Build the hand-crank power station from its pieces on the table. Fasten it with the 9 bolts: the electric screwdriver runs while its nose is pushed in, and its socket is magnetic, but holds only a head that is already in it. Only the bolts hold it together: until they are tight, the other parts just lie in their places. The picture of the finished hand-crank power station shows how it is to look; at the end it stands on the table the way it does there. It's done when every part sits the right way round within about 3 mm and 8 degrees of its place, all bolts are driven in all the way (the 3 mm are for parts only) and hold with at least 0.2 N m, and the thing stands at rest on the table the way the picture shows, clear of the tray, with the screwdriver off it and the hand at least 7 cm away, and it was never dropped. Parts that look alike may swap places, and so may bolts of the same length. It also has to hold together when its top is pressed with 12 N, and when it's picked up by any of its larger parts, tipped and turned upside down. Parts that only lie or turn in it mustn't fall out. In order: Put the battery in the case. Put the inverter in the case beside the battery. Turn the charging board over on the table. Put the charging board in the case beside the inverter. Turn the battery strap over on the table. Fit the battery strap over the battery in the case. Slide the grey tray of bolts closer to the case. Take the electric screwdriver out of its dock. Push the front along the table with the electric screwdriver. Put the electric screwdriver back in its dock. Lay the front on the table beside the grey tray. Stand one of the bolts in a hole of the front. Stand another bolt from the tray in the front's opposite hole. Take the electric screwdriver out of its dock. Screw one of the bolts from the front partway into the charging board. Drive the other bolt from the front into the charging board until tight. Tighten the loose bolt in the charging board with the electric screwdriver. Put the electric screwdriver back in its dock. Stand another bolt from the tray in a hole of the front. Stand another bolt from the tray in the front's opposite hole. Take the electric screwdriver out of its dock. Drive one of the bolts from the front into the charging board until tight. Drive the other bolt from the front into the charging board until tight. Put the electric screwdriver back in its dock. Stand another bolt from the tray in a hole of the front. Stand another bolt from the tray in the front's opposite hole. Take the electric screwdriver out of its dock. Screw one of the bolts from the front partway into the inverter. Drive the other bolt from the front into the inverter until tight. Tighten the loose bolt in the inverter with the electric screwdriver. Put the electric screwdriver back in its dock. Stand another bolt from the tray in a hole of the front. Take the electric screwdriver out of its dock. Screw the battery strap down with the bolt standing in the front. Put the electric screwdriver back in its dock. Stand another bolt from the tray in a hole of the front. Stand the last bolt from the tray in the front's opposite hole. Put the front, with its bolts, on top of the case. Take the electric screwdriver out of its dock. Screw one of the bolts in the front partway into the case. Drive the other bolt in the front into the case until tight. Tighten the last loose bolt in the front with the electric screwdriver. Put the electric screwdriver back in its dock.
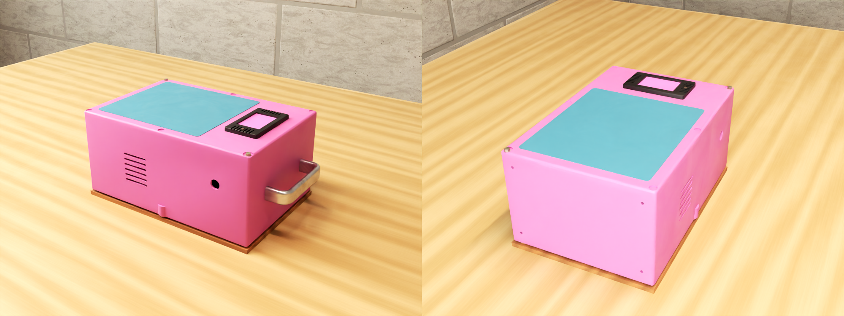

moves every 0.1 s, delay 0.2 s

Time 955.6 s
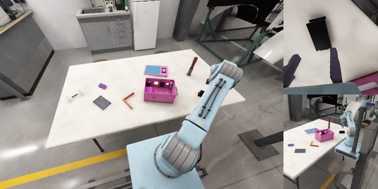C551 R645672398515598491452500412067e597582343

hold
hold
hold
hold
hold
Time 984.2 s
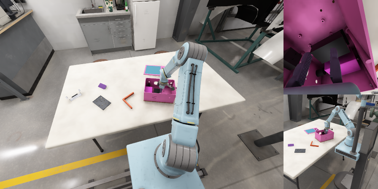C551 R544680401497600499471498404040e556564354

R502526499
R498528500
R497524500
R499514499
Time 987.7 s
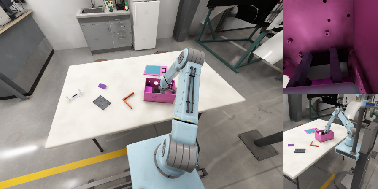C551 R544693400497600501489500401040e557572359

R497500501
R496500501
R495500501
R495499501
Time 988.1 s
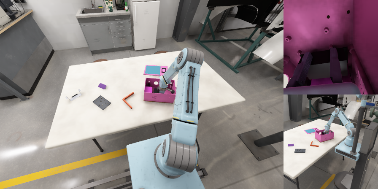C551 R543693400497600501489500401040e556572359

hold
hold
hold
hold
hold
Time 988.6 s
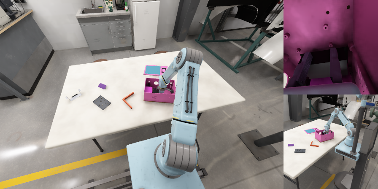C551 R542693400497600501489500401040e556572359

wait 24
R499501500
R498501500
hold
hold
hold
R499500500
hold
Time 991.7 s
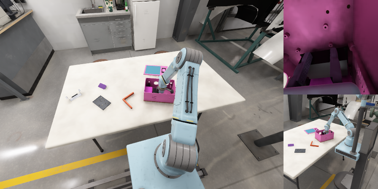C551 R542693400497600501489501401040e555572359

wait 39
R500498500
R502489500
R504477500
R504464499
R501455498
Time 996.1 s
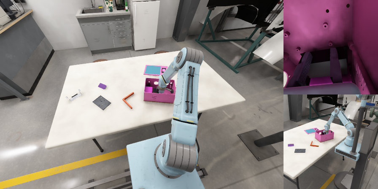C551 R542690400497600501489500401040e556569357

R496449500
R491449505501501500506
R478458511503503500500
R465468517504505500500
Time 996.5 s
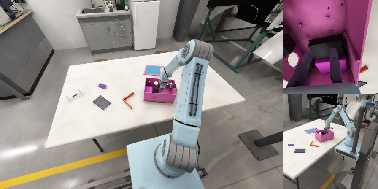C551 R542670400497600501489501401040e556555348

R456481521505506499500
R454490523506506499500
R452496525506506500500
R452499526506506500505
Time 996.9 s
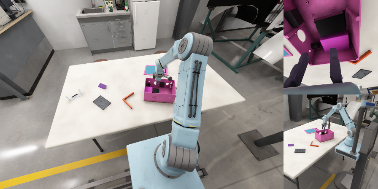C551 R527658408498600508482508402046e544552347

R451500526507507500500
R451499526507507500508
R452499526507506500500
R452500527507506500504
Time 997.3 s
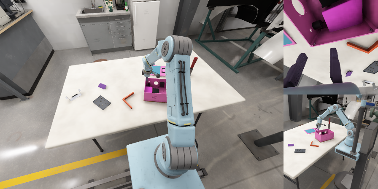C551 R506657419499598518472517405055e528557351

R451502526507506501500
R453507524507506501503
R455516523507506500500
R460526520506505500500
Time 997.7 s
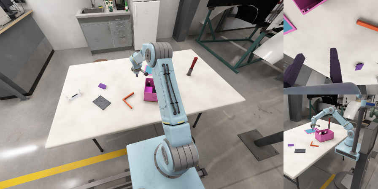C551 R482658432501596528462527411059e512567354

R471537515504503501500
R482543510503502501500
R492539505
R498527502
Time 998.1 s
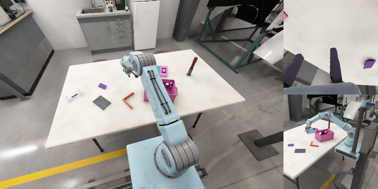C551 R470670438502594534458531415060e500583359

R502513501
hold
hold
hold
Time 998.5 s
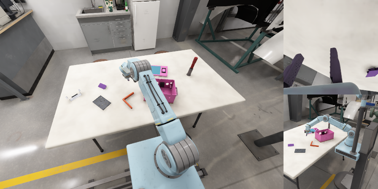C551 R468680439502594535457532416060e499588360

hold
B500503500
B501512500
B501524500
R498501500 B500536500
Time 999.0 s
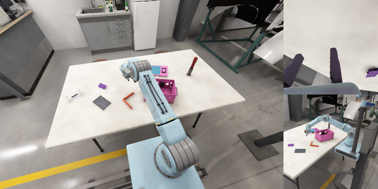C551 R468680439502594535457532416060e497588360

B500546500
B500554500
B501560501
B501562501
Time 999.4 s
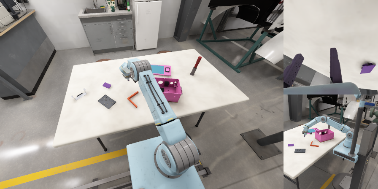C551 R468680439501594535457532416060e495588359

B500562500
B501561500
B501556500
B500550500
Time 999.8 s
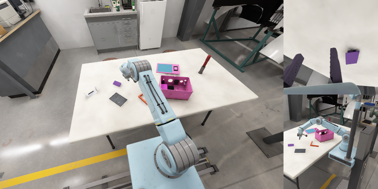C551 R468680439502594535457532416060e495588360

B500541500
B501531501
B501519501
B500508500
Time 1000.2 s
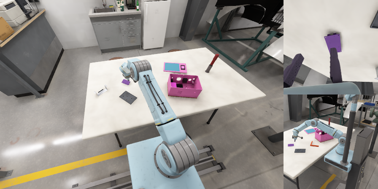C551 R469680439502594535457532416060e498588360

hold
hold
hold
hold
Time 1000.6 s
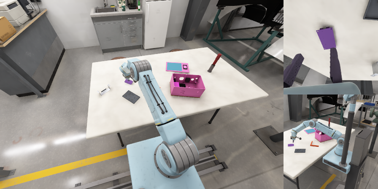C551 R468680439502594535457532416060e499588360

hold
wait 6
R500502500
R501512499
R501522499
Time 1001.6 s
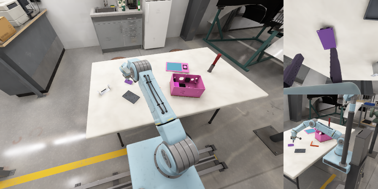C551 R468680439502594535457532416060e499588360

R501525500
R501520501
R501511501
R501504501
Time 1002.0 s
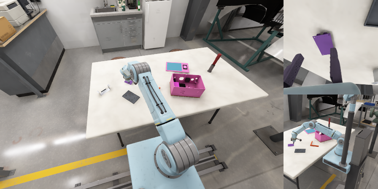C551 R469689439502594535457532416060e498595361

hold
hold
hold
hold
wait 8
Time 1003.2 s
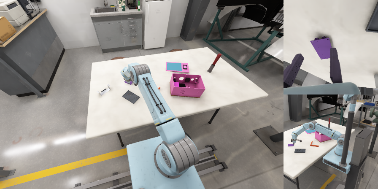C551 R469691439502594535457532416060e498596362

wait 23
R500501500
R501504501
R501506502
R501506502
R501505501500501500500
R502505501
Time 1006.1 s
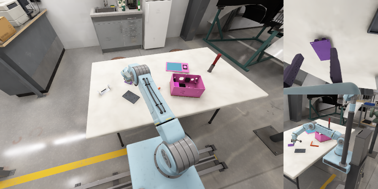C551 R469692440502594535457532416060e498597362

R501506502
R501506503
R501505503
R501505502
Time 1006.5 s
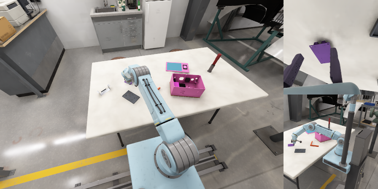C551 R470695441502594535456532416060e498600363

R501505501
R501505501499501500500
R501505502
R501506502
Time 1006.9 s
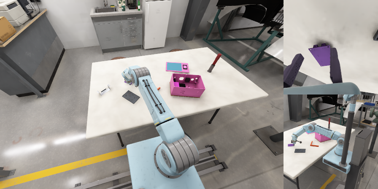C551 R471697441502594534456532416060e498603363

R500506502
R500505502
R500504502
hold
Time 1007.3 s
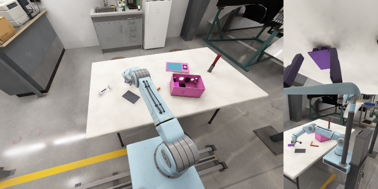C551 R471699442502594534456531416060e499606364

R500501500
R500501500
R500502500
R500502501
R500502501
